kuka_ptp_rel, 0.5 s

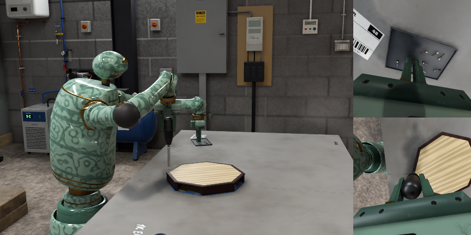R joints 122 64 -80 124 152 -112 16, 426 -220 990, 1 26 -97, 100 -8 -1, 36. L joints 84 53 -66 73 111 -111 64, 603 421 775, 0 0 -100, 20 -98 0, 6. Torso joints 179. Base. Camera 417 -1952 1373, 3 98 -19, 100 -3 -2

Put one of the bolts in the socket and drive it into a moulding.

R: PTP_REL {A1 -0.80, A2 0.24, A3 -0.02, A4 0.38, A5 -1.00, A6 0.62, A7 -0.43}
R: GRIP(25.8)
L: GRIP(8.2)
